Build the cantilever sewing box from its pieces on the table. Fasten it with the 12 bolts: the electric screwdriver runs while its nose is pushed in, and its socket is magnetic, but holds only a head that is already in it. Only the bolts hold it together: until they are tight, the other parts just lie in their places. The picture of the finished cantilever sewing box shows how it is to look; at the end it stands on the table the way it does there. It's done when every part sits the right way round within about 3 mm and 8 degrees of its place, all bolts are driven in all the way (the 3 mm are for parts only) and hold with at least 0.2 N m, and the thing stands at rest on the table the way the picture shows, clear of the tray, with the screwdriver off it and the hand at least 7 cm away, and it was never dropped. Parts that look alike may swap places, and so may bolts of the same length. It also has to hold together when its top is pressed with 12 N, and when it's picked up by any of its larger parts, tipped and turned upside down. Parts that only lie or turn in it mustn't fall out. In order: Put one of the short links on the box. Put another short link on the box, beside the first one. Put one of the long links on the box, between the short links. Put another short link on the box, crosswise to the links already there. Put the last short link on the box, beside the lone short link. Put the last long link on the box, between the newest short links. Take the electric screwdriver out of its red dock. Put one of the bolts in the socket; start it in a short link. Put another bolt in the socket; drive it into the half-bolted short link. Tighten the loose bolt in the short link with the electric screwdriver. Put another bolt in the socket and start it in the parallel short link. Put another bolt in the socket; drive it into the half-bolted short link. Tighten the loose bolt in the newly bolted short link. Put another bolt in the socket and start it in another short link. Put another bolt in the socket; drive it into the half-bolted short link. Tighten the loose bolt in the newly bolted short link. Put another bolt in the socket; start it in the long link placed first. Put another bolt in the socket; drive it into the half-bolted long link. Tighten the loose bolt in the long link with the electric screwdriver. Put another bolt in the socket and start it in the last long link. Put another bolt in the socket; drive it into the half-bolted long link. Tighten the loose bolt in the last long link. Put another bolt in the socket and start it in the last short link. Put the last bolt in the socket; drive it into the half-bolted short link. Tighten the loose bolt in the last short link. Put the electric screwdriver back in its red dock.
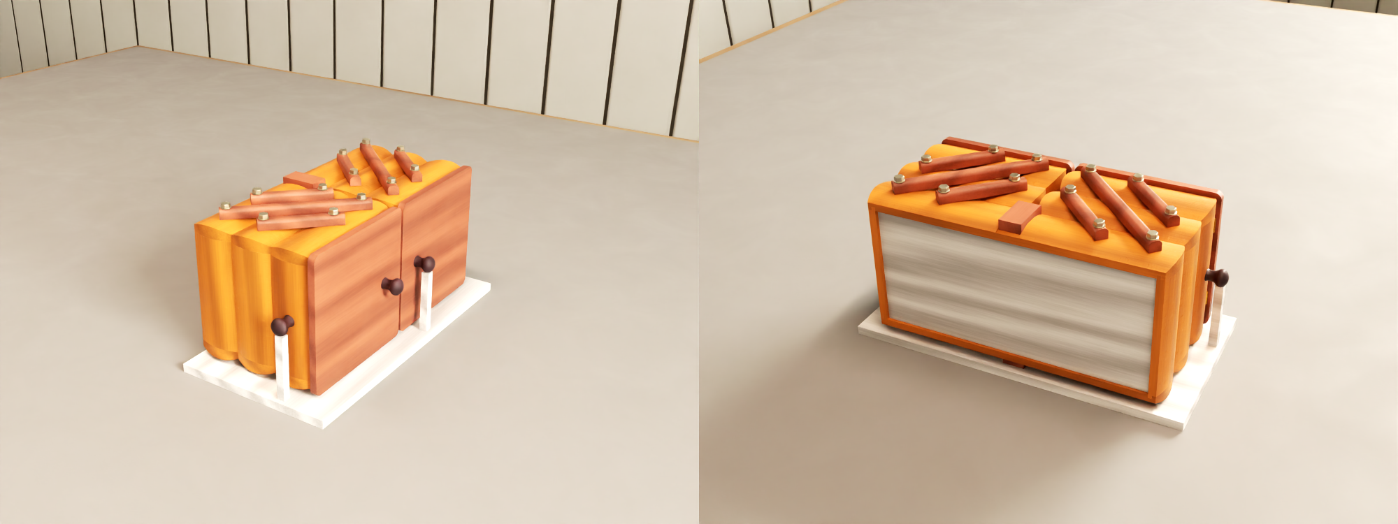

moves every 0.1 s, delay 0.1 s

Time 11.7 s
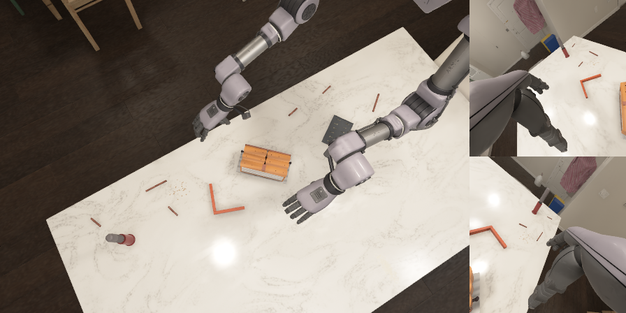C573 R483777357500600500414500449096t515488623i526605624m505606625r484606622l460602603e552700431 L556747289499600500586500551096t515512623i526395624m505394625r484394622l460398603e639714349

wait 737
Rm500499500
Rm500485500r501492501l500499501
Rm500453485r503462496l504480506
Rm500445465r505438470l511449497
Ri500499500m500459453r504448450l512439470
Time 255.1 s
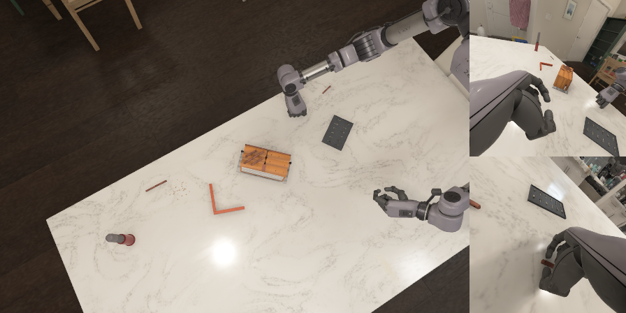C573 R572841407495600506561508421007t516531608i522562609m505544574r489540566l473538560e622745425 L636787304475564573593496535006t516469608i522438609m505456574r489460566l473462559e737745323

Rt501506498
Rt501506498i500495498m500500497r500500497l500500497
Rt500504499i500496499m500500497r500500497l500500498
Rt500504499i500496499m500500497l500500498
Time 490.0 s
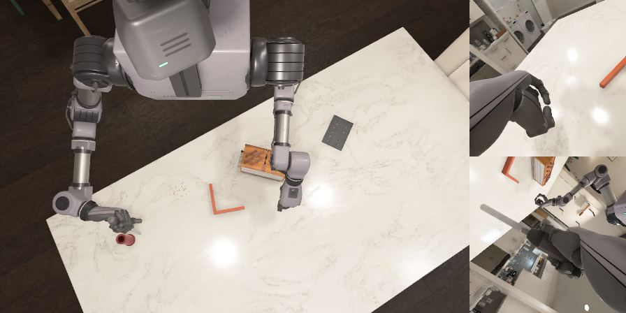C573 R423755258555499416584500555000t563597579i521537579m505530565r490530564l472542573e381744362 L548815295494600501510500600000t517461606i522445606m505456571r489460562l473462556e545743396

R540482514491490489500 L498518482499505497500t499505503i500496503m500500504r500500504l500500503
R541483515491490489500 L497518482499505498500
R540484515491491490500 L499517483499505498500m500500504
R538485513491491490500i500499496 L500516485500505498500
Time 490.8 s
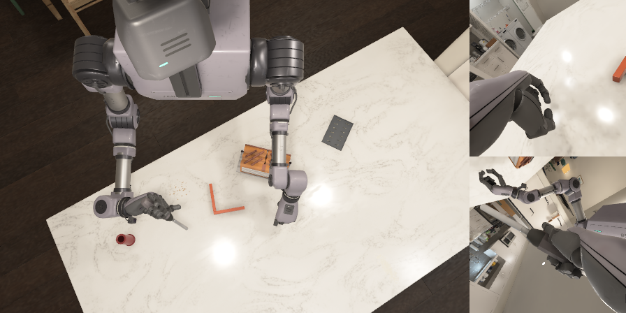C573 R455740270567462437567495574000t563597579i521537579m505530565r490530564l472542573e407752360 L547827284500600500522500598002t515466609i522442609m505456574r489460566l473462560e542749382

R527487509494493494500
R518492506496495496500
R509497503 L499500500
hold
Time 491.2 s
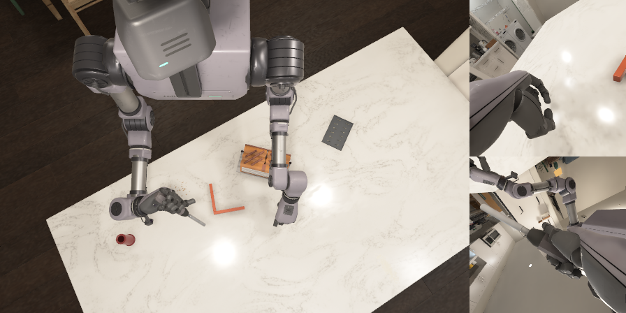C573 R465735274569452446560495580000t563597579i521537579m505530565r490530564l472542573e419753358 L547827284500600499522501598002t515466609i522442609m505456574r489460566l473462560e541749381

R500499499
hold
hold
R501500500500500500500
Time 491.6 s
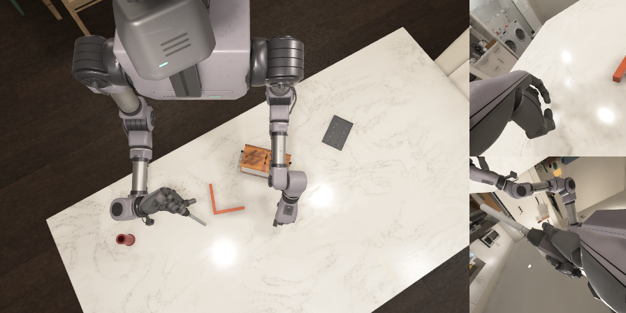C573 R465735274569452446560495580000t563597579i521537579m505530565r490530564l472542573e420753358 L547827284500600499522501598002t515466609i522442609m505456574r489460566l473462560e541749381

hold
hold
hold
B497504505
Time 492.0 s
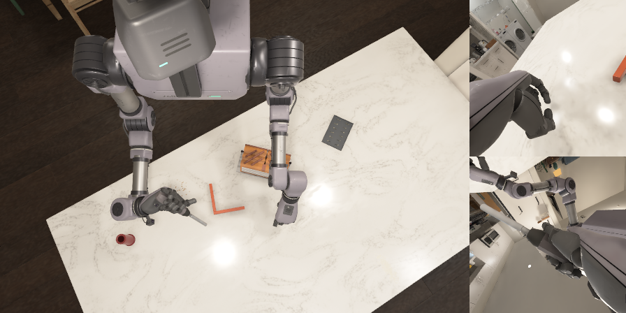C573 R465735274569452446560495580000t563597579i521537579m505530565r490530564l472542573e420753358 L547827284500600499522501598002t515466609i522442609m505456574r489460566l473462560e541749381

B491512517
Rr500501496 B482522532
B473532546
B466539557
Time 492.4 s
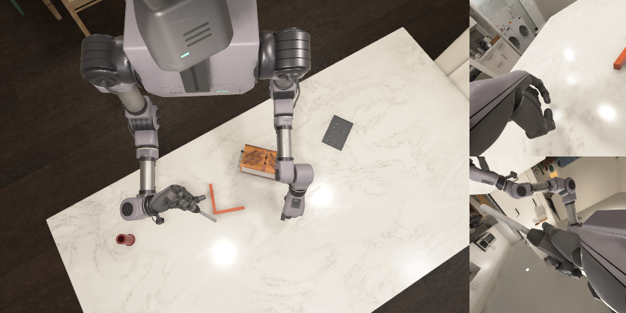C573 R477735278572452451554496584000t563597579i521537579m505530564r490530563l472542573e425753359 L557827293500600499516501599002t515466609i522442609m505456574r489460566l473462560e545749388

B462544565
B458548572
B455551576
R500500501 B455551575
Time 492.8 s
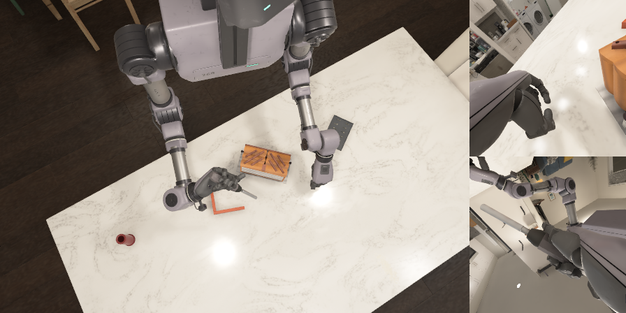C573 R512735297580452465537496593000t563597579i521537579m505530564r490530563l472542573e445753366 L589827327500600499497501600002t515466609i522442609m505456574r489460566l473462560e557749416

B458547570
B462543564
B468537555
B474530545
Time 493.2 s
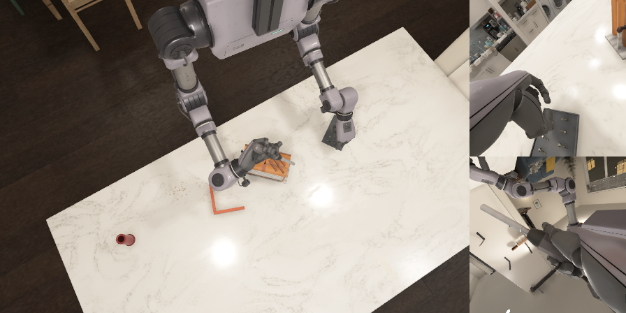C573 R547735327586451483516495599000t563597579i521537579m505530564r490530563l472542573e468753381 L615827373500600499475501597002t515466609i522442609m505456574r489460566l473462560e566749457

L500500499 B483520530
B492511515
hold
hold
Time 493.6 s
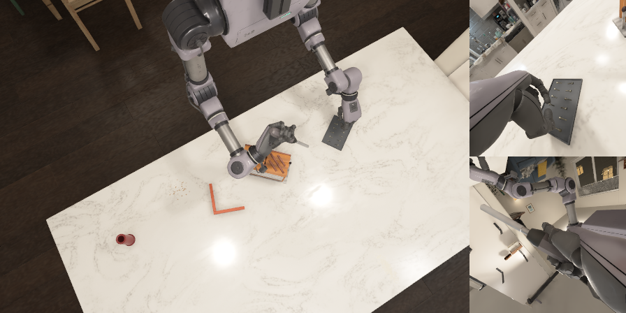C573 R554735336587452488511495599000t563597579i521537579m505530564r490530563l472542573e473753385 L620827386500600499469501595002t515466609i522442609m505456574r489460566l473462560e566749467

hold
hold
hold
hold
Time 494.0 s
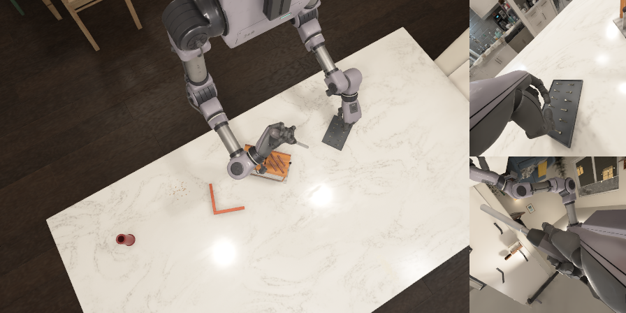C573 R554735336587452488511495599000t563597579i521537579m505530564r490530563l472542573e473753385 L620827385500600499470501595002t515466609i522442609m505456574r489460566l473462560e566749466

hold
hold
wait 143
L499504499
L496513497500499500500
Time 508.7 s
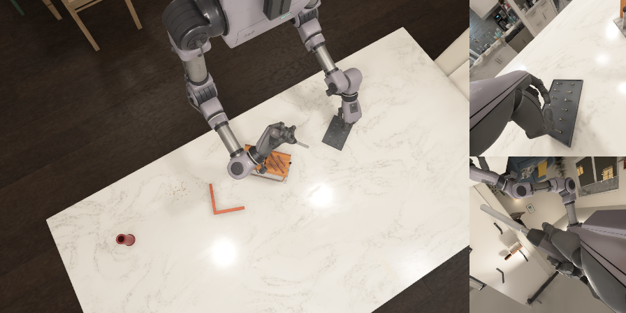C573 R554735336587452488511495599000t563597579i521537579m505530564r490530563l472542573e473753385 L620827385500600499469501595002t515466609i522442609m505456574r489460566l473462560e566749467

L493520495500498500500
L493523495500498500500
L495521496500498500500
L498516498
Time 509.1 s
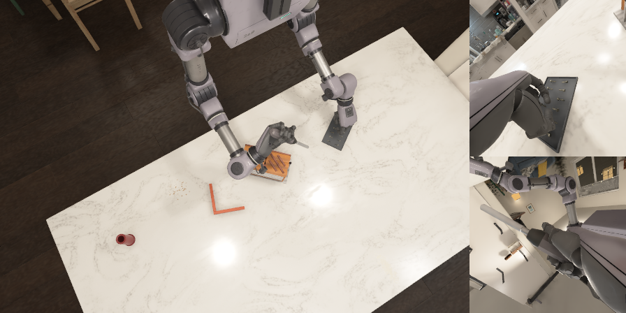C573 R554735336587452488511495599000t563597579i521537579m505530564r490530563l472542573e473753385 L617836384500600499467500594002t515466609i522442609m505456574r489460566l473462560e564750461

L499511499
L500509500
L500507500
hold
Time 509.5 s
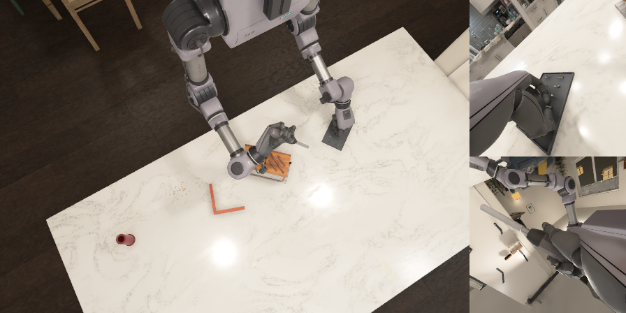C573 R554735336587452488511495599000t563597579i521537579m505530564r490530563l472542573e473753385 L617840383500600499466501594001t516465608i522442609m505456574r489460566l473462560e564751459

hold
Lt500498501i500502501
L499502501t500499500i500501500
Lt501496499i500504499m500500498r500500498l500500498
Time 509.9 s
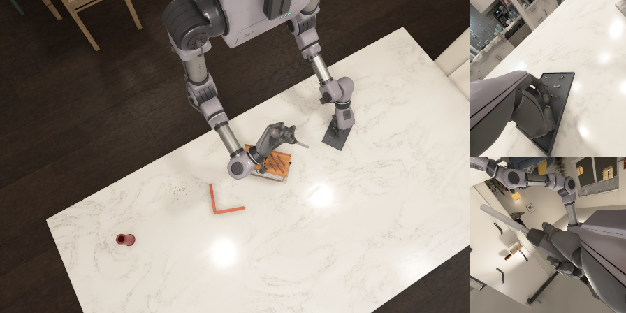C573 R554735336587452488511495599000t563597579i521537579m505530564r490530563l472542573e473753385 L617840383500600499466501594000t516464608i522443609m505456574r489460566l473462560e565751459

Lt501493497i500506496m500500497r500500497
L499502501i500506497m500500497l500500497
Lt500495498i499505498m500500497r500500497
Lm500500497r500500497l500500498
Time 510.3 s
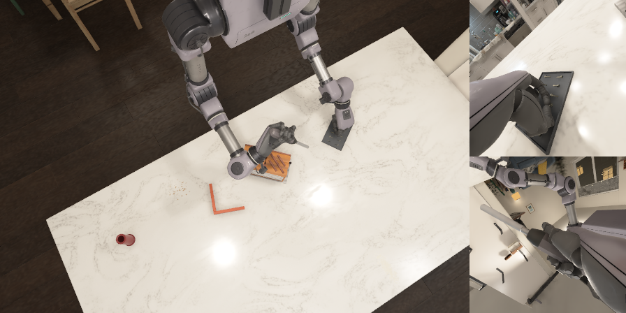C573 R554735336587452488511495599000t563597579i521537579m505530564r490530563l472542573e473753385 L617840384500600499466501594000t516460606i521447607m505456571r489460563l473462557e564751459

L500501500t501495499m500500497l500500498
Lt501498500i500503499m500500497r500500497l500500498
Lt501500501i500501500m500500497l500500498
Lr500499499l500499499
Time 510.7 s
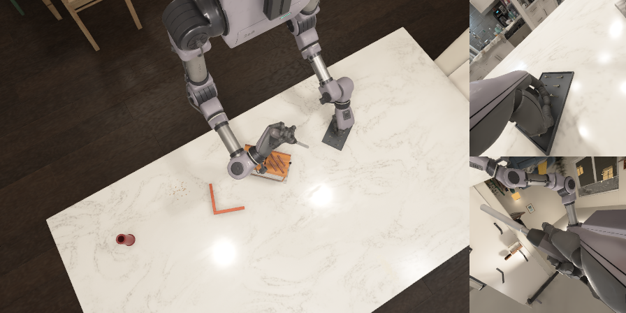C573 R554735336587452488511495599000t563597579i521537579m505530564r490530563l472542573e473753385 L617840384500600499466501594000t516459606i521448607m505456567r489460559l473462554e564751459

Lm500499500
Lm500500501r500499501
Lt501499501m500500502
Ll500500501
hold
L500502500
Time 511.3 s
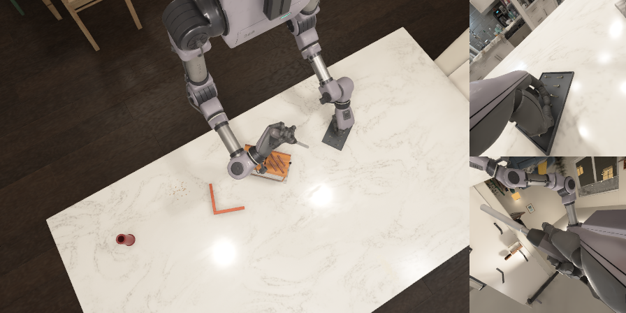C573 R554735336587452488511495599000t563597579i521537579m505530564r490530563l472542573e473753385 L617840384500600499466501594000t516460606i521447608m505456568r488459560l473461555e564751459

hold
hold
Li500502499
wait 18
L500501501
L500500501
L500496501
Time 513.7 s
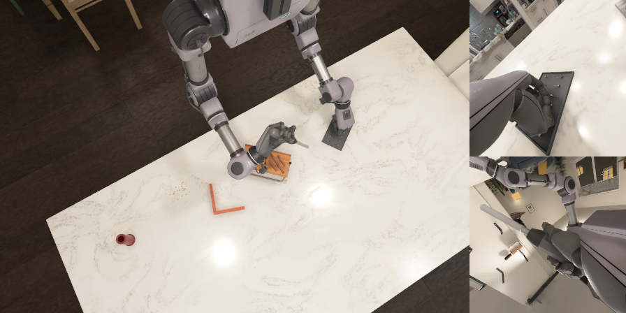C573 R554735336587452488511495599000t563597579i521537579m505530564r490530563l472542573e473753385 L617840384500600499466501594000t516460607i521447608m505456568r488459560l473461555e564751459

L500492500t501498500
L499486497500500501500i500503499
L496481494498499504500
L491476488496499508500t501496499i500504498m500500499l500500499
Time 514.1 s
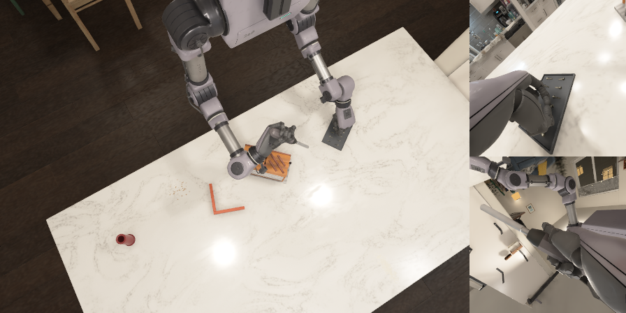C573 R554735336587452488511495599000t563597579i521537579m505530564r490530563l472542573e473753385 L617836383499600499466500594000t516460607i521447608m505456568r488459560l473461555e564750461

L487474481494499513500t501497499r500500499
L483474473493499517500
L481474468491498520500t500498499r500500501
L479474466491498522500m500500501r500500501l500500501
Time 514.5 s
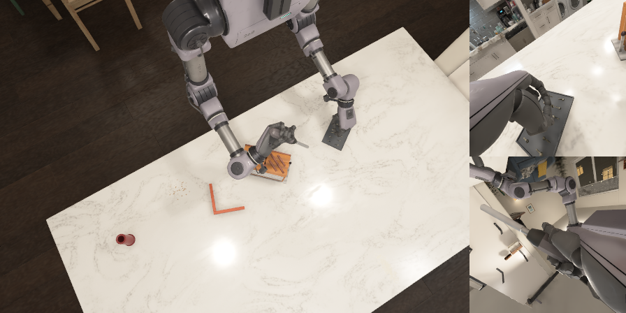C573 R554735336587452488511495599000t563597579i521537579m505530564r490530563l472542573e473753385 L610825374480598491464502593000t516459608i521448609m505456567r488459559l473461554e565751460

L478474466490498523500
L480474466490498522500
L481474467491498522500t501497499
L481473466491498523500
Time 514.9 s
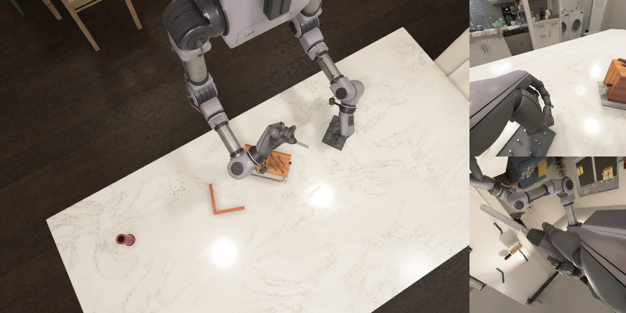C573 R554735336587452488511495599000t563597579i521537579m505530564r490530563l472542573e473753385 L600814360452585477461502592000t516459607i521448609m505456568r488459560l473461555e568752455

L479475467490498523500
L477476467490498523500
L478477467491498522500
L479477467492498521500
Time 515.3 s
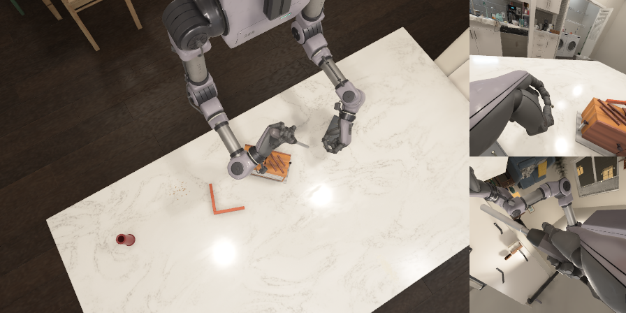C573 R554735336587452488511495599000t563597579i521537579m505530564r490530563l472542573e473753385 L591804348431565467458502591000t516459608i521448609m505456568r488459560l473461555e570752450

L481478470492498519500
L484481476493498515500
L489489485496499510500
L494494492498499505500
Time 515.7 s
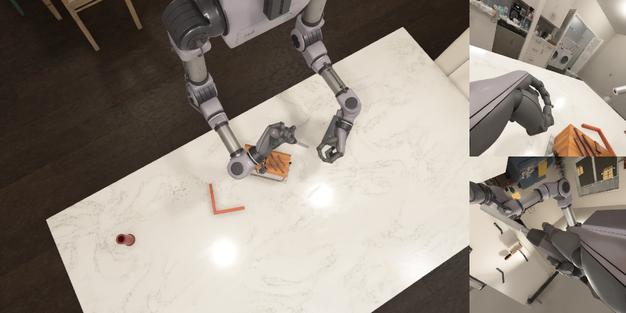C573 R554735336587452488511495599000t563597579i521537579m505530564r490530563l472542573e473753385 L582793334418539459455500589000t516459608i521448609m505456568r488459560l473461555e569753441

L498498497
hold
L501501500500500501500
hold
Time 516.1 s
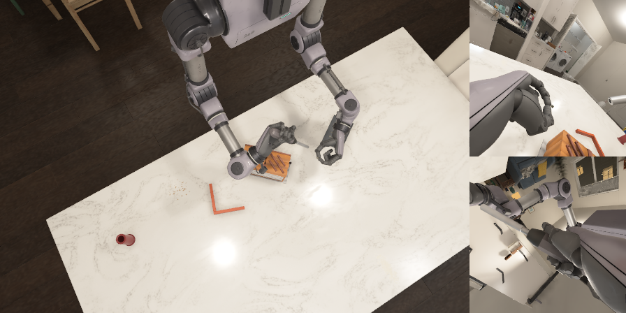C573 R554735336587452488511495599000t563597579i521537579m505530564r490530563l472542573e473753385 L581792333417536458455499589000t516459608i521448609m505456568r488459560l473461555e568753441

L500500500
hold
hold
hold
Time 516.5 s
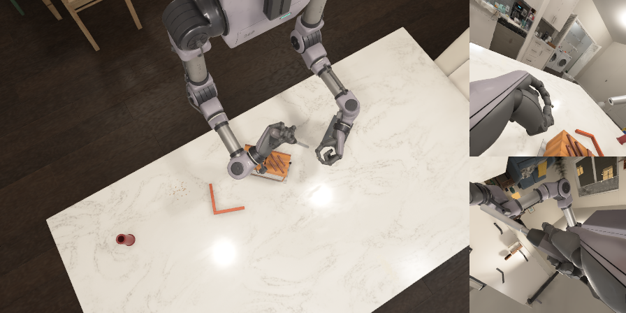C573 R554735336587452488511495599000t563597579i521537579m505530564r490530563l472542573e473753385 L581792333417536458455499589000t516459608i521448609m505456568r488459560l473461555e568753441

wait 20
Lt501498499
hold
R502501500
R505503501499501501500 L501500500
R508506501498502503500
R511508501498502504500 L501500500499501500500
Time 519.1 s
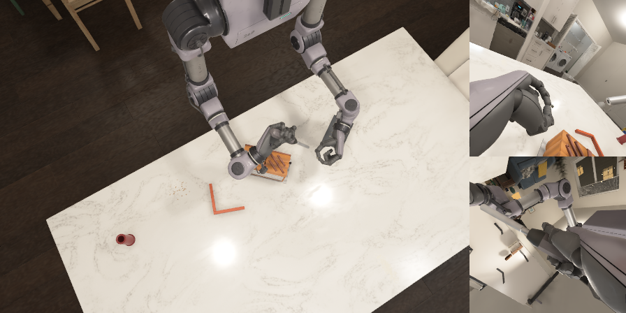C573 R556736336587452488512497599000t563597579i521537579m505530564r490530563l472542573e474753386 L581792333417536458455499589000t516459607i521448609m505456568r488459560l473461555e569753441

R513510501497502504500
R515512502497503504500 L500500500499501501500
R516513504496503504500 L500500500500501501500
R516513505496503505500 L500500500500501501500
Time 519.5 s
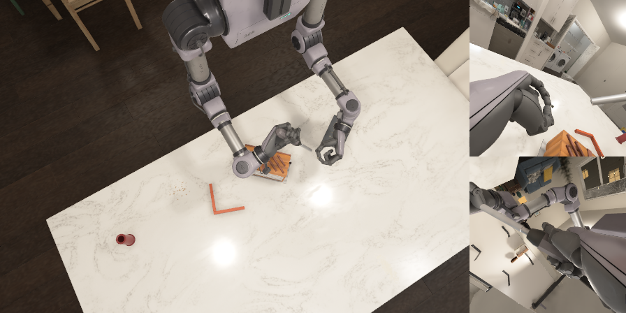C573 R561741337589456487516501599000t563597579i521537579m505530564r490530563l472542573e477753387 L581792333416535459456500590000t516459607i521448609m505456568r488459560l473461555e570753440

R516511503496503505500
R515511503497503504500 L500500500499501500500
R513511502497503504500
R511510502498502504500 L500501500500501500500
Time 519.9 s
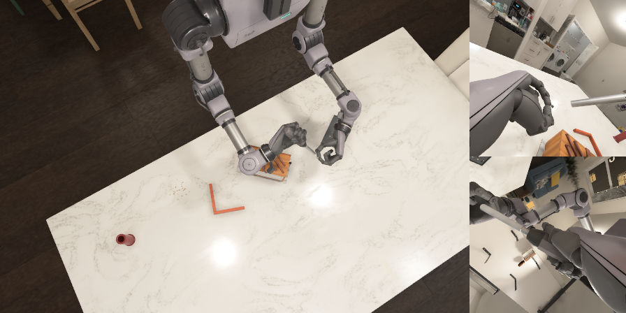C573 R568747338590460485520508598000t563597579i521537579m505530564r490530563l472542573e480753388 L581792333415534460457500590000t516459607i521448609m505456568r488459560l473461555e570753440

R508506501499501503500
R506502500499501502500
R503501500
hold
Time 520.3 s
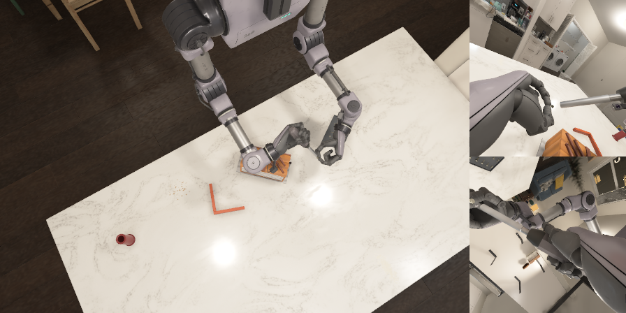C573 R571749338591463484521510597000t563597579i521537579m505530564r490530563l472542573e482752389 L581793333415534460458500591000t516459607i521448609m505456568r488459560l473461555e571753440

hold
R500499500
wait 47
Lt501498500
hold
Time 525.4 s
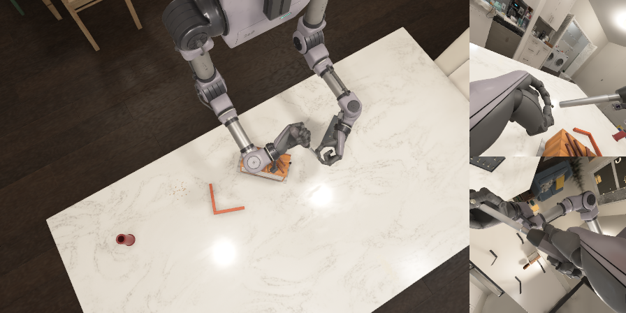C573 R571749339591463484521511597000t563597579i521537579m505530564r490530563l472542573e482752389 L581793333415534460458500591000t516459607i521448609m505456568r488459560l473461555e571753440

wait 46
Li500504497
hold
hold
hold
hold
hold
hold
hold
hold
hold
hold
hold
hold
hold
hold
hold
hold
hold
hold
hold
hold
hold
hold
hold
hold
hold
hold
hold
hold
hold
hold
hold
hold
hold
hold
L500499500
L500498501499501501500
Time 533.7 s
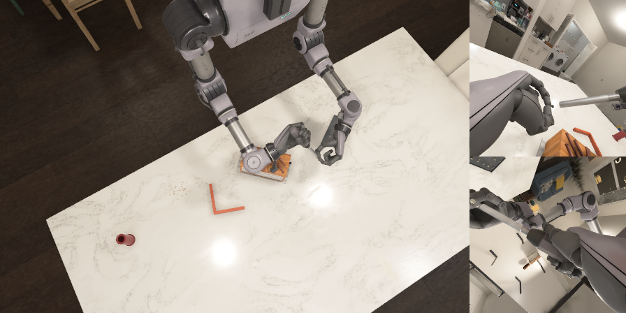C573 R571749339591463484521511597000t563597579i521537579m505530564r490530563l472542573e482752389 L581792333415534460458500591000t516459608i521448609m505456568r488459560l473461555e571753440

L499497501
L499496501499501500500
L498496502499502500500
L499496502
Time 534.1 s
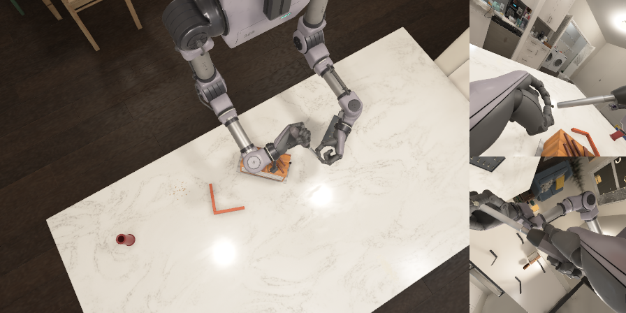C573 R571749339591463484521511597000t563597579i521537579m505530564r490530563l472542573e482752389 L581791334414533461459501591000t516459608i521448609m505456568r488459560l473461555e571753440

L500497501
L500498500500501500500
L499500500
L500500500
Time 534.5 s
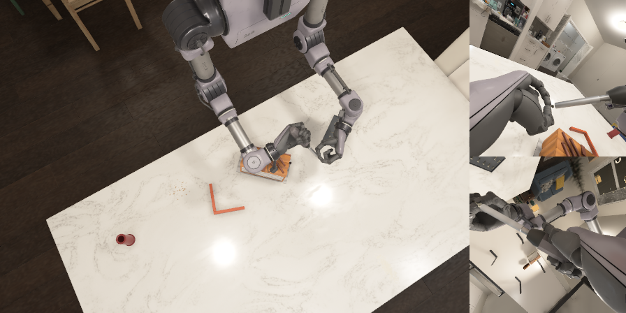C573 R571749339591463484521511597000t563597579i521537579m505530564r490530563l472542573e482752389 L580790334413533463461501592000t516459608i521448609m505456568r488459560l473461555e571753441

hold
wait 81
Lt500498499
hold
hold
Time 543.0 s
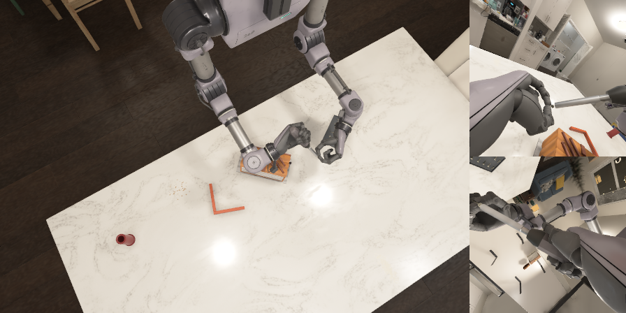C573 R571749339591463484521511597000t563597579i521537579m505530564r490530563l472542573e482752389 L580790334413533463461501592000t516459608i521448609m505456568r488459560l473461555e571753441

hold
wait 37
L500499499500499501500
hold
L499499500
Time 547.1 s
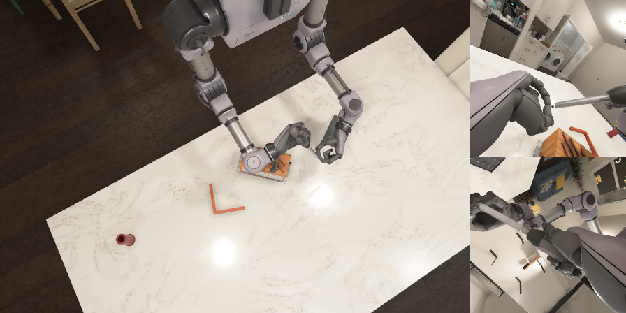C573 R571749339591463484521511597000t563597579i521537579m505530564r490530563l472542573e482752389 L580790334413532462460501592000t516459608i521448609m505456568r488459560l473461555e571753441

L499499500
hold
L500499500499499500500
L500498501498498500500
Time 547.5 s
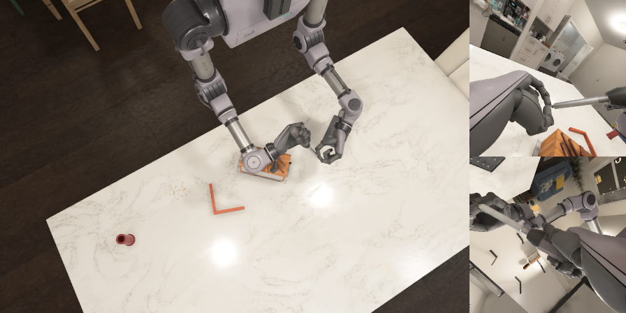C573 R571749339591463484521511597000t563597579i521537579m505530564r490530563l472542573e482752389 L580790334413532462460501592000t516459608i521448609m505456568r488459560l473461555e571753441

L499499501500500500500
L499499499503504500500
hold
L500499500500500500500
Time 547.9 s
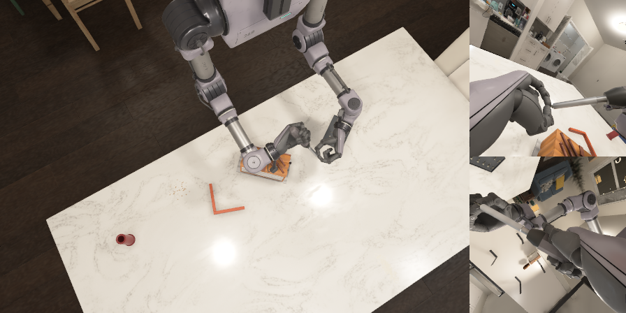C573 R571749339591463484521511597000t563597579i521537579m505530564r490530563l472542573e482752389 L580789334413532464462500592000t516459608i521448609m505456568r488459560l473461555e571753440

L499499502498498500500
hold
Lt502498499
L501500499
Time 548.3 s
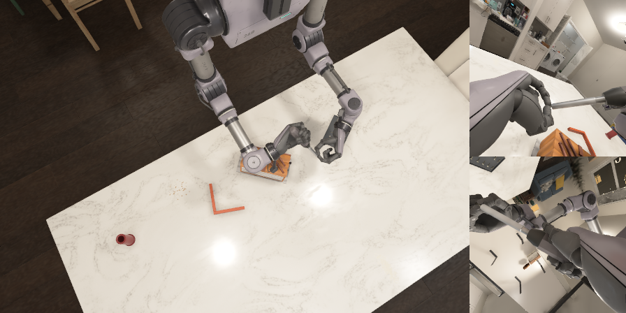C573 R571749339591463484521510597000t563597579i521537579m505530564r490530563l472542573e482752389 L580789334413532462460501592000t516459608i521448609m505456568r488459560l473461555e570753441

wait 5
L500500500
Lm500500499r500500499l500500499
L500501500t501498499m500500498r500500498l500500498
Li500503498
